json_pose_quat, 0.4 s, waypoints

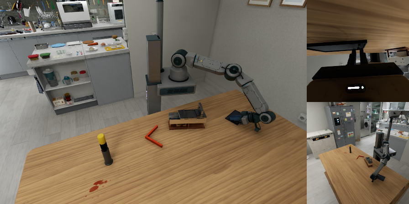R 392 -343 22, -47 67 -57, -81 -58 -1, 11. Base. Camera -274 -1138 811, 9 80 -59, 99 -12 -2
{"arm": {"position": [0.392, -0.343, 0.022], "rotation": [0.214, -0.789, 0.404, 0.410], "gripper": 0.011}, "base": [0.000, 0.000, 0.000]}

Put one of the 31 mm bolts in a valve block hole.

{"arm": {"position": [0.393, -0.344, 0.017], "rotation": [0.216, -0.787, 0.408, 0.409]}}
